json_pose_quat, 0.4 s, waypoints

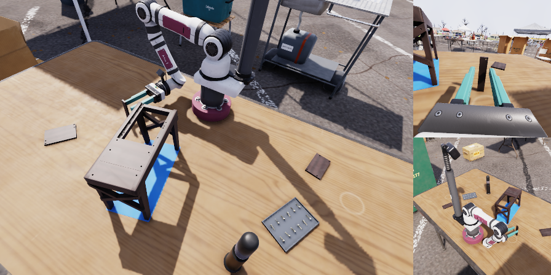R 233 -235 72, 97 -24 -1, -24 -97 0, 34. Camera 645 293 619, -59 -28 -76, -49 87 7
{"arm": {"position": [0.233, -0.235, 0.072], "rotation": [0.086, 0.705, -0.085, 0.699], "gripper": 0.034}}

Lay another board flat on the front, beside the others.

{"arm": {"position": [0.240, -0.238, 0.072], "rotation": [0.087, 0.705, -0.085, 0.699]}}
